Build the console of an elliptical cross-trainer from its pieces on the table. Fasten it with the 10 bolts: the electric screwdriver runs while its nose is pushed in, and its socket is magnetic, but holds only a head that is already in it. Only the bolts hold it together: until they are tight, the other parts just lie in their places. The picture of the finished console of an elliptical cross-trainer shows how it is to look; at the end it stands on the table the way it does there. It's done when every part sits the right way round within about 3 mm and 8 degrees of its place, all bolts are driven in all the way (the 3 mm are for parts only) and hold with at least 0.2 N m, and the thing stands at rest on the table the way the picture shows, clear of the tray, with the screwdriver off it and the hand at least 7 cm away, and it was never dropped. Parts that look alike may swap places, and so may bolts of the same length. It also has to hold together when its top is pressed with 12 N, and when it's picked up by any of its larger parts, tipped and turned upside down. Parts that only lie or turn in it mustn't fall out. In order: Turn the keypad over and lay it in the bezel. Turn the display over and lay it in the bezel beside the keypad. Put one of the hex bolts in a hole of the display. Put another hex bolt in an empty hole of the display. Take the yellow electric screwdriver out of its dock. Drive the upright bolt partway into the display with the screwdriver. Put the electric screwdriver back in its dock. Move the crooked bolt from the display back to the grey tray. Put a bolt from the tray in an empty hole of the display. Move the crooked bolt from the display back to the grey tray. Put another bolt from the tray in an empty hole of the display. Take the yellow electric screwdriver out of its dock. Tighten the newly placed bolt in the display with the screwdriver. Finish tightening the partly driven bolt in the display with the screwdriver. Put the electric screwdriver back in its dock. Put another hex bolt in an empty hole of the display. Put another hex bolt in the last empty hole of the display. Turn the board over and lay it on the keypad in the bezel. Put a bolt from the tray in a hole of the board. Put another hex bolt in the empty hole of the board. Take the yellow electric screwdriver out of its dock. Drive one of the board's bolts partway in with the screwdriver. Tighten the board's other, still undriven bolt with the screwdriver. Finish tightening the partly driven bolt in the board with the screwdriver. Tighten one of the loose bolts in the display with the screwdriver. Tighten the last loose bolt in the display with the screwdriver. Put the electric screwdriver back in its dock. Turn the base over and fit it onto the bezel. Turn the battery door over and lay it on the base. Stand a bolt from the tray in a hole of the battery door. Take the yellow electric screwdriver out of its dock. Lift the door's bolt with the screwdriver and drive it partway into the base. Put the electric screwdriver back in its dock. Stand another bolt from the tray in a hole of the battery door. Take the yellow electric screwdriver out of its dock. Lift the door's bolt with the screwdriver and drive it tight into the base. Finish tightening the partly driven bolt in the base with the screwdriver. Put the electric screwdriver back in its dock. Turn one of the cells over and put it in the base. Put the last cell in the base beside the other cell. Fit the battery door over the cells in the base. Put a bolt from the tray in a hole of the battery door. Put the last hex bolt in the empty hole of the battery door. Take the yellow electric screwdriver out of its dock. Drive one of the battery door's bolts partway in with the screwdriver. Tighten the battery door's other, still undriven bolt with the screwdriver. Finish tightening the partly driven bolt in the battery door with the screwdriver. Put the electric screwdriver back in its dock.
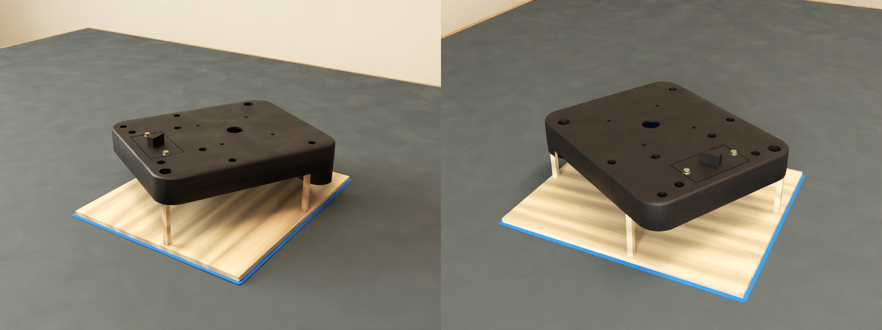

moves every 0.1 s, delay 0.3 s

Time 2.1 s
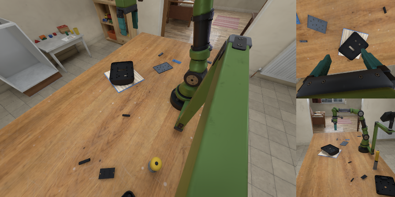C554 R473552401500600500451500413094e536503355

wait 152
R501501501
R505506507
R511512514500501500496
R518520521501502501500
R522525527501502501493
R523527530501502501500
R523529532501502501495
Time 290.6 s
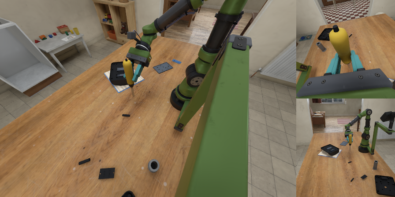C554 R476573332460553425412500548033e557500344

R481501553500514500500
R481501552500514500500
R482502552501514500500
R484502552501514500500
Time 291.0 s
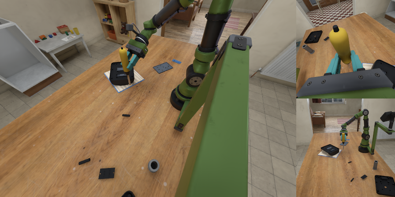C554 R468574355445553435424501565033e548500347

R485500552500514500500
R486499550500514500500
R487500547500513501500
R489503538500511501500
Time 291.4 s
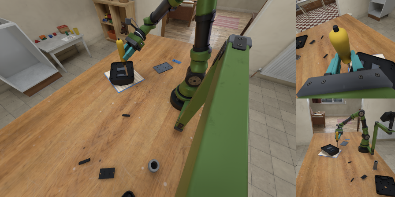C554 R461575378433554448439501579033e538502352

R492508526500508500500
R495511515500505500500
R498511507
R500508503
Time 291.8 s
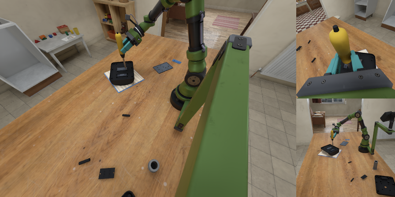C554 R456576396425553461454501589033e530506358

R500505501
hold
R500500499
hold
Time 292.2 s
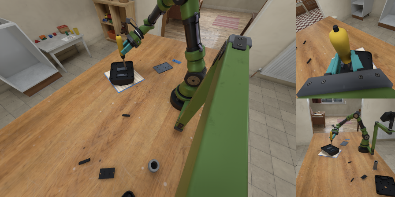C554 R455581399424553463457501590033e526508361

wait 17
R501500498503500501500
R503500494508500501500
R503500493509500501500
R502501494508500501500
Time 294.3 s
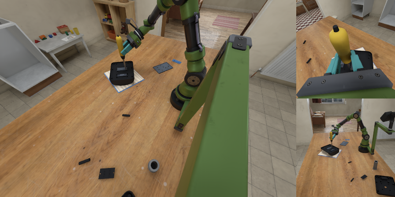C554 R455581399424553463457500590033e526508361

R502503494506499501500
R502502496505500501500
R501502497503500500500
R501501498502500500500
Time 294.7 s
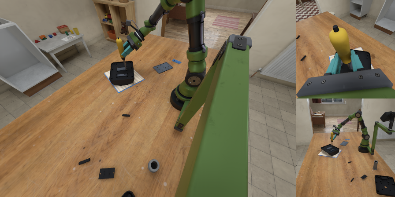C554 R456582396423557471456487589033e530505356

hold
R500500500501500501500
hold
hold
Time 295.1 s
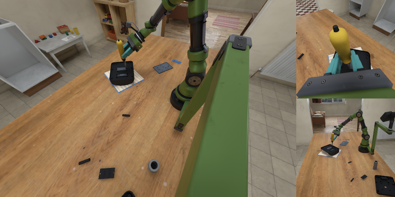C554 R457583395423558473457484589033e531505355

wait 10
R501499500
R501499499
R501500499
R501501500
R500501501
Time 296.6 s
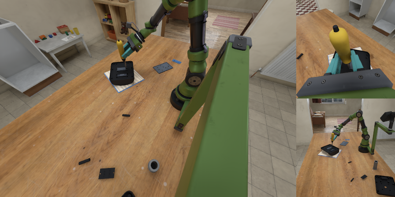C554 R457583395423557473457483588033e532505355

R500501500
R500501500
R501502500
R501503500
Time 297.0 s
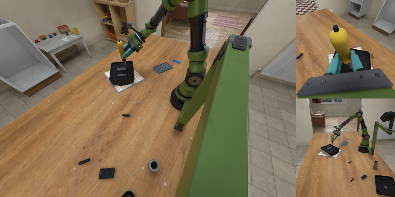C554 R457584395423557473457483588033e531505355

R501504500
R501505500
R501505500
R501505500
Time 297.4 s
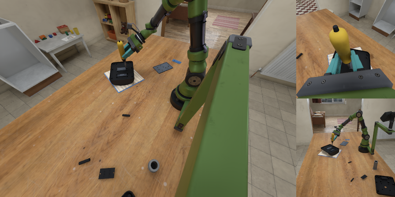C554 R457584395422557473457482588033e531505355

hold
R500501499
R500500499
R500500499
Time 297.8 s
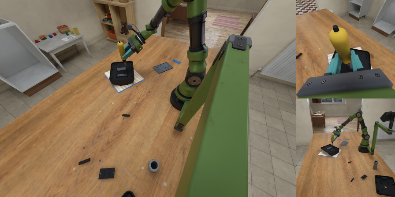C554 R457585395422557473457482588033e531505356

hold
hold
hold
hold
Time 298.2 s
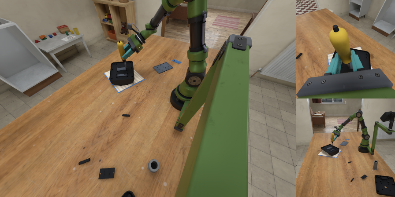C554 R457584395422557474457482588033e531505355

hold
hold
hold
hold
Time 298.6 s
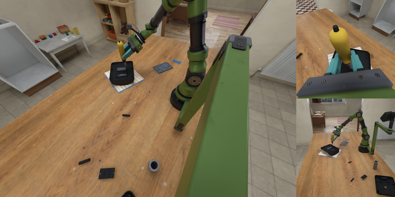C554 R457584395422557474457482588033e531505355

hold
hold
hold
hold
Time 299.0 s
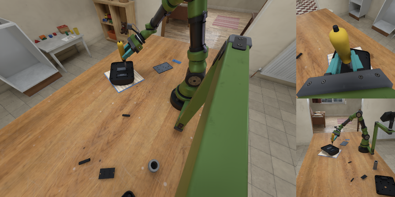C554 R457584395422557474457482588033e531505355

hold
hold
hold
hold
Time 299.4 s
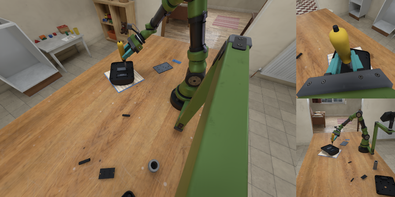C554 R457584395422557474457482588033e531505355

hold
hold
hold
hold
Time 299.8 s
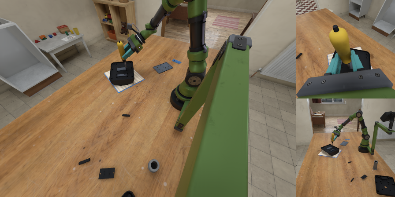C554 R457584395422557474457482588033e531505355

hold
hold
hold
hold
R500500502497500499500
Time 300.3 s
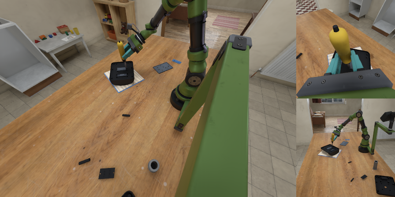C554 R457584395422557474457482588033e531505355

R498499507494500499500
R498499510492500499500
R498499511491500499500
R499499510492500499500
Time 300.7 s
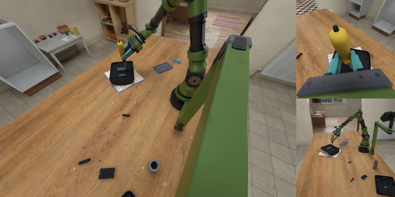C554 R457584395422557473457483589033e531505356

R499500507494500500500
R499500505496500500500
R499500503498500500500
R499500502499501500500
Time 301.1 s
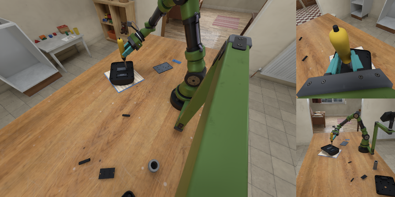C554 R456584399423554465456495590033e526508361

hold
R500500501500500500500
R500500500
hold
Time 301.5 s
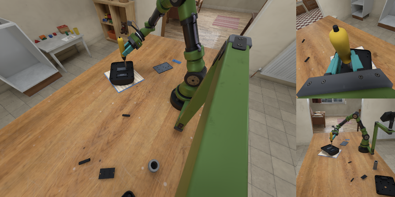C554 R456584401423553463457500590033e525509363

hold
hold
hold
hold
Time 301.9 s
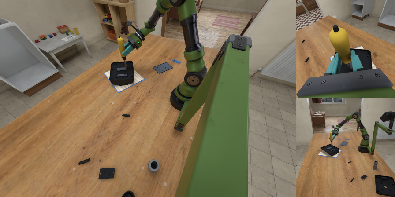C554 R456584401424553463457500590033e525509363

hold
hold
hold
hold
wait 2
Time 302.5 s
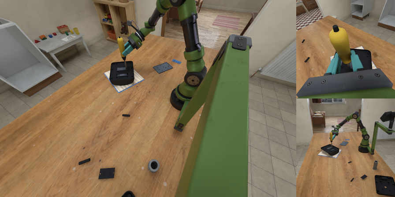C554 R456584401423553463457500590033e525509363

hold
hold
hold
R500502500
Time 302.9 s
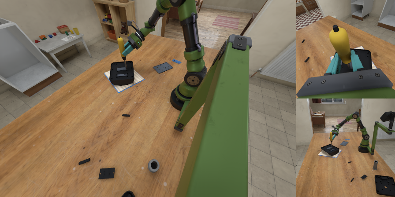C554 R456584401423553463457500590033e525509363

R501504499
R501505499
R501505500
R501505500
hold
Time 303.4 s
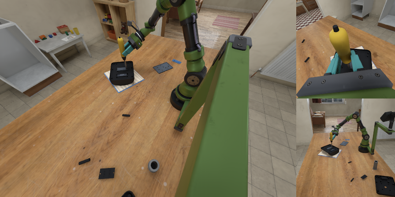C554 R456584401423552463457500590033e525509363

R501504499
R501504499
hold
hold
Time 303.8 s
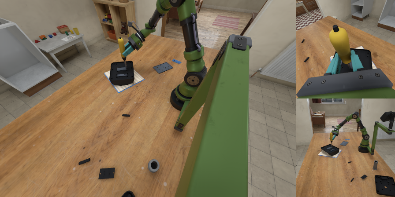C554 R456585401423552463457499590033e524509364

hold
hold
hold
hold
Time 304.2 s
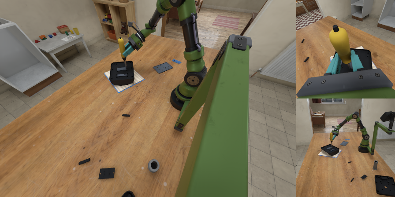C554 R456585401423552463457499590033e524509364

hold
hold
R500501500
R500498500
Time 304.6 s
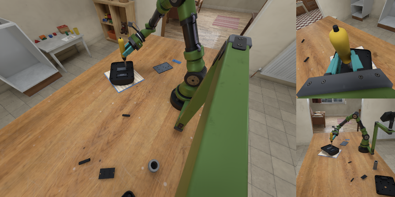C554 R456585401423552463457499590033e524509364

R500498500
hold
R500500500
hold
